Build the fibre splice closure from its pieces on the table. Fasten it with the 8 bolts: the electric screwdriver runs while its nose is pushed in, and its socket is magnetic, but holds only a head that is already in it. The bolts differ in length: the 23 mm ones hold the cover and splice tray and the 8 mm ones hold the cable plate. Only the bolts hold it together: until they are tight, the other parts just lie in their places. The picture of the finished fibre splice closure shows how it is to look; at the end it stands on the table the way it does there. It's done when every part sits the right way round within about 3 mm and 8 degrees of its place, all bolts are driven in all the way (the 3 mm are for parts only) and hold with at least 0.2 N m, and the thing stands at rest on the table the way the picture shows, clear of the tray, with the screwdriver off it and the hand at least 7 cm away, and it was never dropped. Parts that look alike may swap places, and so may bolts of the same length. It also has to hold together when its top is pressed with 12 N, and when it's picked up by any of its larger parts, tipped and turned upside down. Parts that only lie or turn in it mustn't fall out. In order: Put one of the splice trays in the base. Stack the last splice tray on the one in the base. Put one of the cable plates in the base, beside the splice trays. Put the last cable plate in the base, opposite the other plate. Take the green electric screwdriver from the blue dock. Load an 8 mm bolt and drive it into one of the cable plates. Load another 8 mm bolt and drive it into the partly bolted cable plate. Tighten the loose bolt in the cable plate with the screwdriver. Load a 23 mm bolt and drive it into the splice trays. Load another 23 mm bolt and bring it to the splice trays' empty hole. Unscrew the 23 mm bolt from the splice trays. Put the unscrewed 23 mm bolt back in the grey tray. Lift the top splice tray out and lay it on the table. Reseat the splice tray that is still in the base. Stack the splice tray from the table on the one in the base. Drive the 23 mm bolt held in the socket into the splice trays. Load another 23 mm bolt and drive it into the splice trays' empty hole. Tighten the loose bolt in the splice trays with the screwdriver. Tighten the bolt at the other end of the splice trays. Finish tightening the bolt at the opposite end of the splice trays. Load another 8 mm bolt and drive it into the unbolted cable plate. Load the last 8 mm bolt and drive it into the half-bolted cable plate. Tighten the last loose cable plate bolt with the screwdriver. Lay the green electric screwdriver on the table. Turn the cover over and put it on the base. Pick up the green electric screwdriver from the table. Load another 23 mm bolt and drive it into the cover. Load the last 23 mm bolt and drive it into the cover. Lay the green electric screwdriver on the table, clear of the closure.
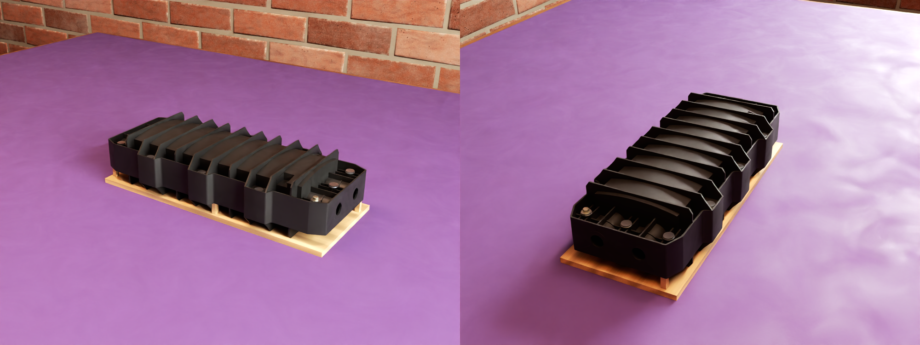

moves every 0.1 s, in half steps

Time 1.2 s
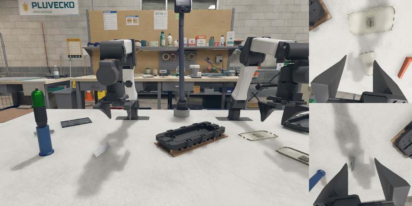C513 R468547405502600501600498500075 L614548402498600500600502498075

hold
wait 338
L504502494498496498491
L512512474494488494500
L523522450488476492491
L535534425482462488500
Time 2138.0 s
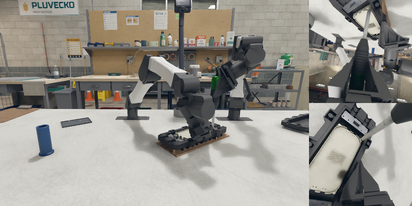C513 R556561407559578521581443486002 L562528420419556515484503401035

hold
hold
hold
hold
hold
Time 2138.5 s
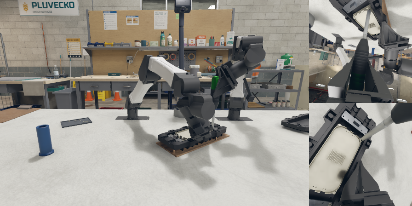C513 R556561407559578521581443486002 L562528420419556515484503401035

hold
hold
hold
hold
hold
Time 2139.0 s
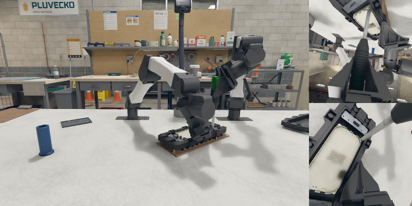C513 R556561407559578521581443486002 L562528420419556515484503401035

hold
hold
hold
hold
hold
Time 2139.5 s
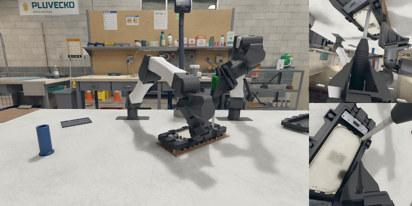C513 R556561407559578521581443486002 L562528420419556515484503401035

hold
hold
hold
hold
hold
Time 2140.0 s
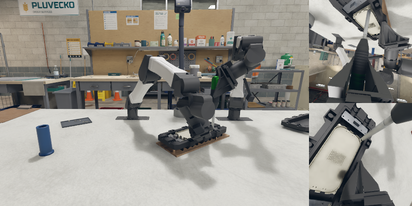C513 R556561407559578521581443486002 L562528420419556515484503401035

hold
hold
hold
hold
hold
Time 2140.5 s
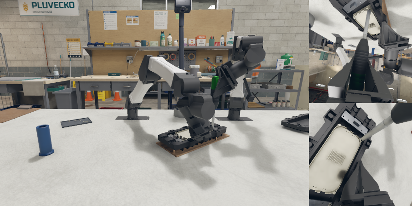C513 R556561407559578521581443486002 L562528420419556515484503401035

hold
hold
hold
hold
hold
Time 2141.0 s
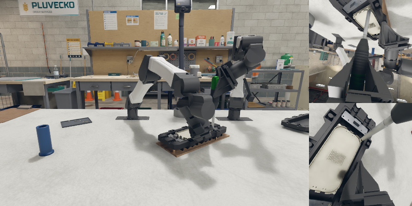C513 R556561407559578521581443486002 L562528420419556515484503401035

hold
hold
hold
hold
hold
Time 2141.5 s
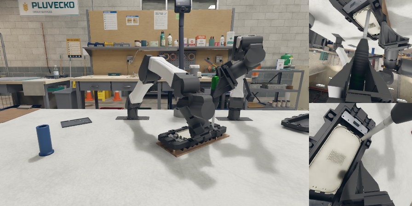C513 R556561407559578521581443486002 L562528420419556515484503401035

hold
hold
hold
hold
hold
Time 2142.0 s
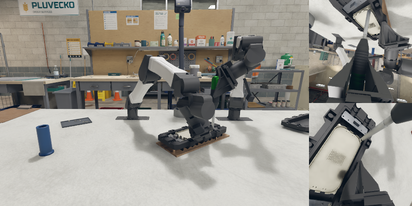C513 R556561407559578521581443485002 L562528420419556515484503401035

hold
hold
hold
hold
hold
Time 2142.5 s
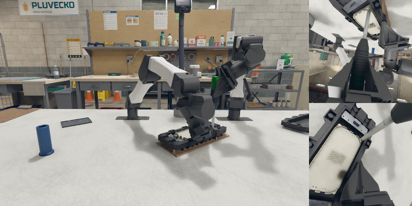C513 R556561407559578521581443485002 L562528420419556515484503401035

hold
hold
hold
hold
hold
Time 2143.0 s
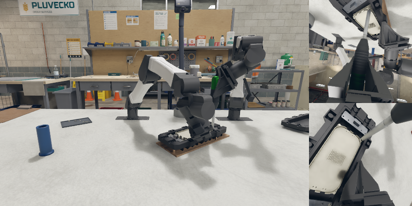C513 R556561407559578521581443485002 L562528420419556515484503401035

hold
L482460500488506520500
L478458502490508522500
L480462500490508520500
L484466498492504516500
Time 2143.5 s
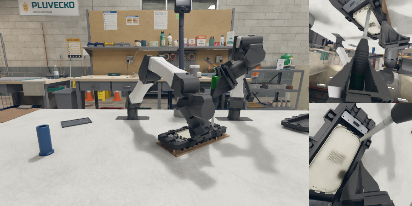C513 R556561407559578521581443485002 L562528420418555516483502402035

L486470498492502512500
hold
hold
L488470496
hold
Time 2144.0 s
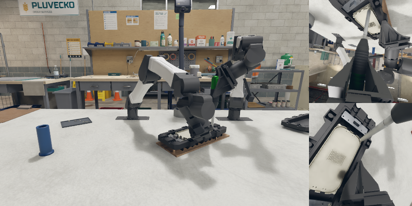C513 R556561407559578521581443485002 L562528420418555516483502402035

hold
hold
hold
hold
hold
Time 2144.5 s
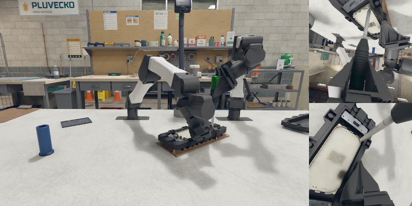C513 R556561407559578521581443485002 L562528420418555516483502402035

hold
hold
hold
hold
hold
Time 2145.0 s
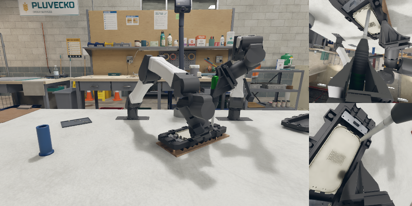C513 R556561407559578521581443485002 L562528420418555516483502402035

hold
hold
hold
hold
hold
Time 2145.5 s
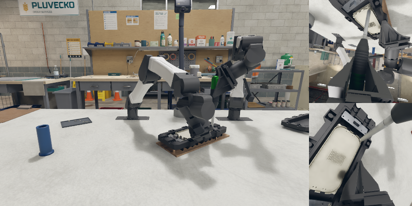C513 R556561407559578521581443485002 L562528420418555516483502402035

hold
hold
hold
hold
hold
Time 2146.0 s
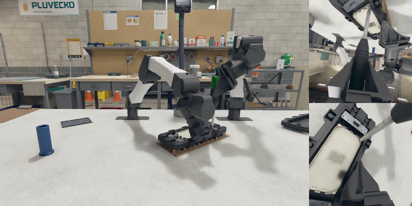C513 R556561407559578521581443485002 L562528420418555516483502402035

hold
hold
hold
hold
hold
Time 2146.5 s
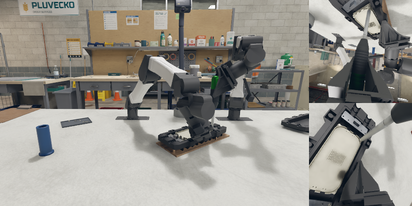C513 R556561407559578521581443485002 L562528420418555516483502402035

hold
hold
hold
hold
hold
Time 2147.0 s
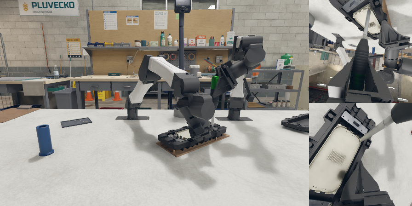C513 R556561407559578521581443485002 L562528420418555516483502402035

hold
hold
hold
hold
hold
